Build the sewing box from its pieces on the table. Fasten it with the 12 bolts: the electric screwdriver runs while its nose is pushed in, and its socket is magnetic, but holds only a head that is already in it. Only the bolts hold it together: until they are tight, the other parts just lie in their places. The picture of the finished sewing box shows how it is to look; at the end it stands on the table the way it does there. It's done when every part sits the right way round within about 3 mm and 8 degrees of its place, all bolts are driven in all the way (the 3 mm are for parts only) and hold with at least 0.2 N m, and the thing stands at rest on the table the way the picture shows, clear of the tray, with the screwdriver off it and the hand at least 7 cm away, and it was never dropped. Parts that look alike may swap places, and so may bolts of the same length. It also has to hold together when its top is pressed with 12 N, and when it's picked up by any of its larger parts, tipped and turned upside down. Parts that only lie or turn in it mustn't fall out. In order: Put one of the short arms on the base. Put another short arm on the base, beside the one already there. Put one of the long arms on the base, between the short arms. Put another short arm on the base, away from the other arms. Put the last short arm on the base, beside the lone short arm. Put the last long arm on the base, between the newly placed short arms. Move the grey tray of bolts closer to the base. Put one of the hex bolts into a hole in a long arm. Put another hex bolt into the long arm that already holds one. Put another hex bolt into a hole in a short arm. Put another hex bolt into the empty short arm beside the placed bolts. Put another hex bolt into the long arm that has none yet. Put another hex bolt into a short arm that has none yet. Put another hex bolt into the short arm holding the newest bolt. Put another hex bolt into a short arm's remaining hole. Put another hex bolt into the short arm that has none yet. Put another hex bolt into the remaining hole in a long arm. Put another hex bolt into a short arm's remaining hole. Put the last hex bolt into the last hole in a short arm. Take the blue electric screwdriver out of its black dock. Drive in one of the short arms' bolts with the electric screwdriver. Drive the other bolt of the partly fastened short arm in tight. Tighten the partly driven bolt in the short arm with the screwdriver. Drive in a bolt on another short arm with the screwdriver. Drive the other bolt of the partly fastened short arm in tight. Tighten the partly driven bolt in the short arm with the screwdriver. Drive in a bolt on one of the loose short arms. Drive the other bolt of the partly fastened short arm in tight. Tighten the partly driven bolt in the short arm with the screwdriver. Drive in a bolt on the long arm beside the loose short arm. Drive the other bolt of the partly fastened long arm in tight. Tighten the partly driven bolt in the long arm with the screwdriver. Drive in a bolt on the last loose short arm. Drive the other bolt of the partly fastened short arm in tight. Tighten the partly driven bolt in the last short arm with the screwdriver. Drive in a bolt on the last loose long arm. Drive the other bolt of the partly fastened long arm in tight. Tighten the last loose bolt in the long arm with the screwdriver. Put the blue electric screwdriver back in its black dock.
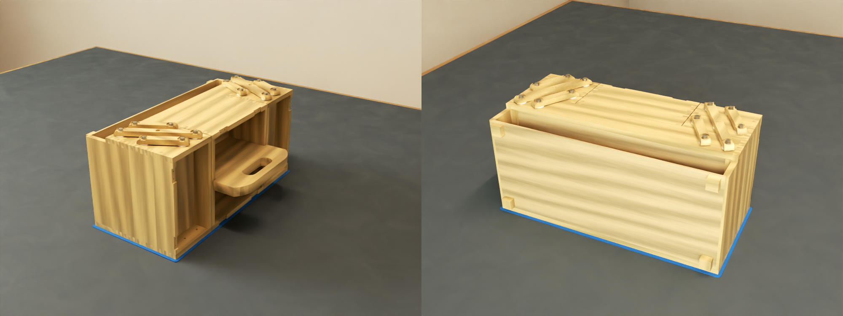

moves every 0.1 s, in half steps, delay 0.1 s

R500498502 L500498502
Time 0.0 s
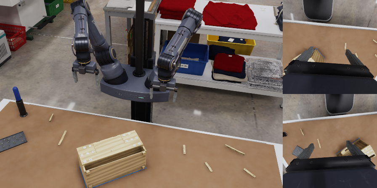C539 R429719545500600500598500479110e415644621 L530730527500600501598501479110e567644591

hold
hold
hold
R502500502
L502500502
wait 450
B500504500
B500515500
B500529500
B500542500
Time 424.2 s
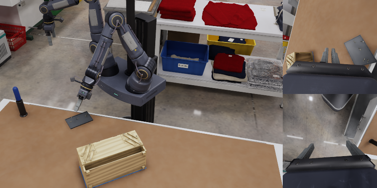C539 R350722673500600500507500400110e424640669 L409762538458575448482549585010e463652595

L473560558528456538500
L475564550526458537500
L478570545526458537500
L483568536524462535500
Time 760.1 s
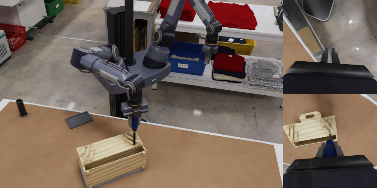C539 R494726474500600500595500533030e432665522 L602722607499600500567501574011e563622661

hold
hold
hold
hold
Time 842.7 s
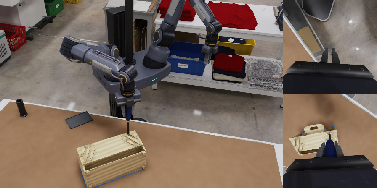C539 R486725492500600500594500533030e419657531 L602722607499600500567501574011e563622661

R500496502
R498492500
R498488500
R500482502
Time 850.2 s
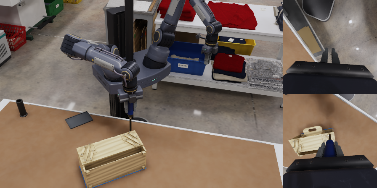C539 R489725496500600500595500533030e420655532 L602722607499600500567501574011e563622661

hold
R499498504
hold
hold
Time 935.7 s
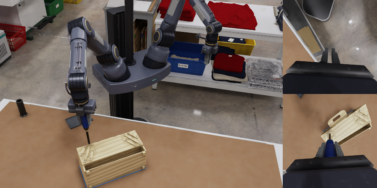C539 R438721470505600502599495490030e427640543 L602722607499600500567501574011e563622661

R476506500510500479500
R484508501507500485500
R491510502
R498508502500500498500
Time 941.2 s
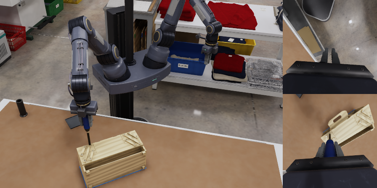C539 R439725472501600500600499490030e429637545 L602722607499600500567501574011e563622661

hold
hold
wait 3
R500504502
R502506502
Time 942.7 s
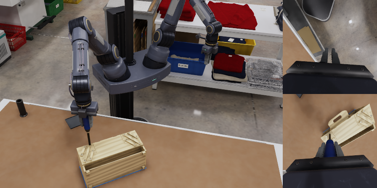C539 R440726472500600500600500490030e429638544 L602722607499600500567501574011e563622661

R499508504
hold
R498506502
R498506502
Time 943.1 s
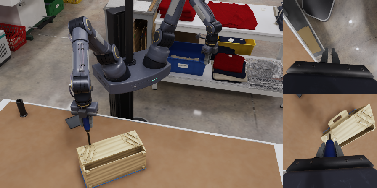C539 R440726472500600500600500490030e429638544 L602722607499600500567501574011e563622661

hold
hold
hold
R499506504
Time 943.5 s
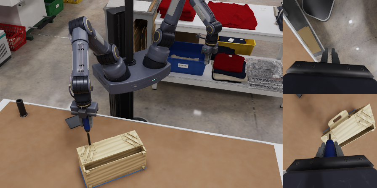C539 R440726472500600500600500490030e429638544 L602722607499600500567501574011e563622661

hold
hold
hold
R499508504
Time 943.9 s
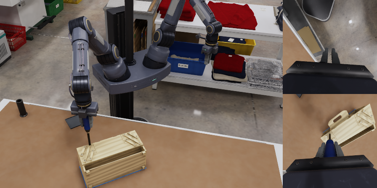C539 R440726472500600500600500490030e429638544 L602722607499600500567501574011e563622661

hold
R500506502
R500506502
hold
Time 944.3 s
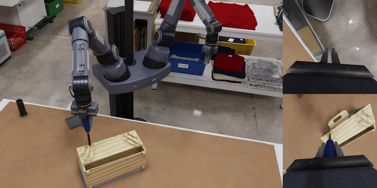C539 R440726472500600500600500490030e430638544 L602722607499600500567501574011e563622661

hold
R499508504
hold
hold
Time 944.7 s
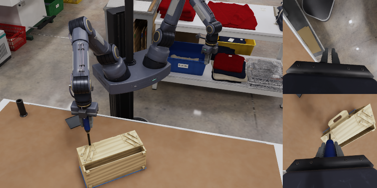C539 R440727472500600500600500490030e429638544 L602722607499600500567501574011e563622661

hold
hold
hold
R500508502
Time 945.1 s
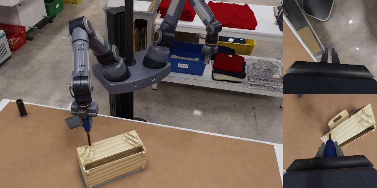C539 R440727472500600500600500490030e429638544 L602722607499600500567501574011e563622661

hold
hold
hold
hold
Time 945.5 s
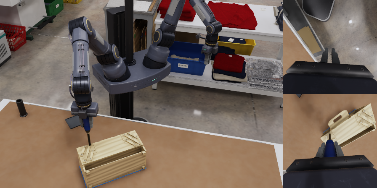C539 R440727472500600500600500490030e430638544 L602722607499600500567501574011e563622661

R497508504
hold
hold
R500508502
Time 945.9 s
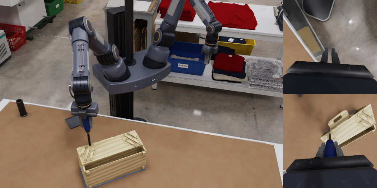C539 R440727472500600500600500491030e429638544 L602722607499600500567501574011e563622661

hold
hold
hold
R500510502
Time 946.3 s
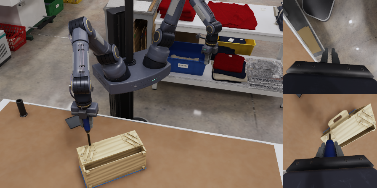C539 R440727472500600500600500490030e430638544 L602722607499600500567501574011e563622661

hold
hold
hold
hold
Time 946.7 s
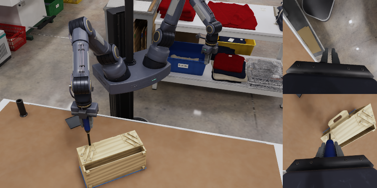C539 R440727472500600500600500490030e430638544 L602722607499600500567501574011e563622661

hold
hold
hold
hold
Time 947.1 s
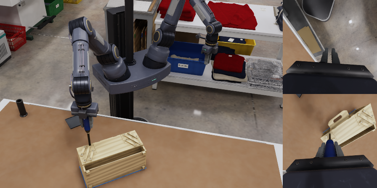C539 R440727472500600500600500490030e430638544 L602722607499600500567501574011e563622661

R497508504
R497502504
R498498502
R500490502
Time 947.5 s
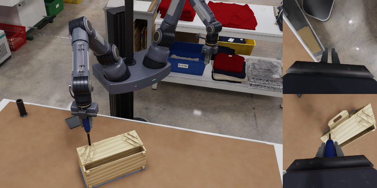C539 R440727472500600500600500490030e429638544 L602722607499600500567501574011e563622661

R500486502
R500478500
R501468496
R499474482
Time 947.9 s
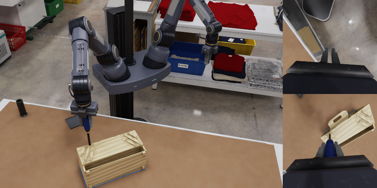C539 R440724472500600500600500490030e430637545 L602722607499600500567501574011e563622661

R497484463
R495494448
R495498440
R495498438
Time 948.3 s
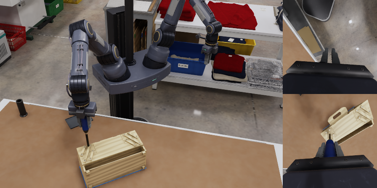C539 R439721465500600501600500490030e431641540 L602722607499600500567501574011e563622661

R493496440
R493496448
R497502461
R500506478
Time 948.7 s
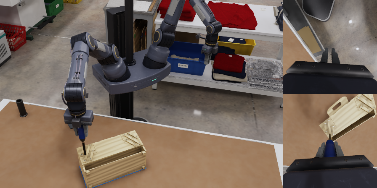C539 R437721451500600501600500490030e434654528 L602722607499600500567501574011e563622661

R499510494
R500508502
R500506502
R502502500
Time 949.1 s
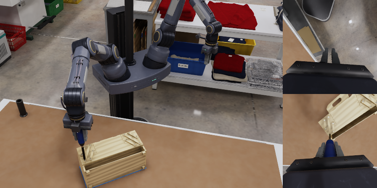C539 R437724449500600500600500490030e435656526 L602722607499600500567501574011e563622661

hold
hold
R499496504
hold
R499498504
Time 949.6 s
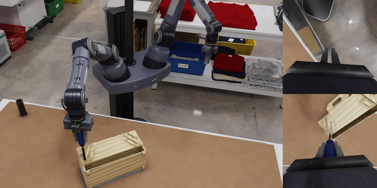C539 R438724449500600500600500490030e435656526 L602722607499600500567501574011e563622661

R499504504
R499508504
R501510504
R501510504
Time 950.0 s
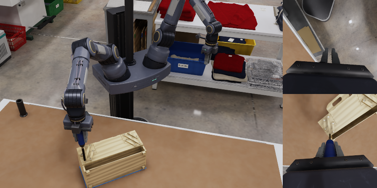C539 R437725449500600500600500490030e434656526 L602722607499600500567501574011e563622661

R499512504
R500512502
hold
R499510504
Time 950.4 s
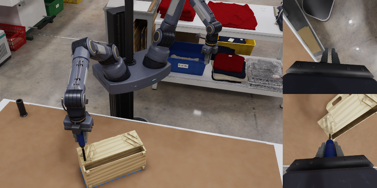C539 R437726448500600499600500490030e434656526 L602722607499600500567501574011e563622661

hold
hold
R497510504
hold
